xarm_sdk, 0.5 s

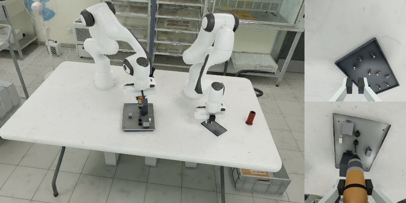R 460 2 198, -16 -6 -99, 33 -94 1, 35. L 428 455 41, -1 0 -100, -18 98 0, 10. Camera 1648 196 1075, -80 -8 -60, -13 99 4
right.set_servo_cartesian([460.1, 1.6, 197.8, 179.7, 9.9, 19.5])
right.set_gripper_position(373)
left.set_servo_cartesian([428.5, 454.5, 41.1, 179.7, -0.3, -169.8])
left.set_gripper_position(106)

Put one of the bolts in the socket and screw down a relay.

right.set_servo_cartesian([460.0, 1.6, 193.2, 179.6, 9.8, 19.5])
right.set_gripper_position(1)
